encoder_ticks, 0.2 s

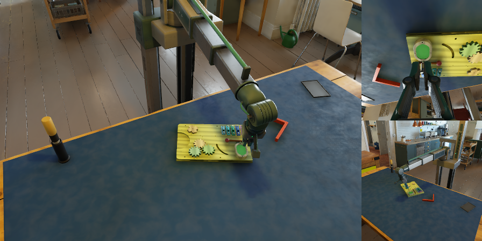R joints 8 84 189 189 7 -103 -160, 806 -84 122, -30 17 -94, -47 -88 -1, 6. Torso joints 693. Base. Camera 1320 -617 872, -66 33 -67, 44 90 0
2143,3004,189,189,2129,879,229,6,693,0,0,2048

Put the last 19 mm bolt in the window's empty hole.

2143,3004,189,189,2128,879,230,7,693,0,-13,2048
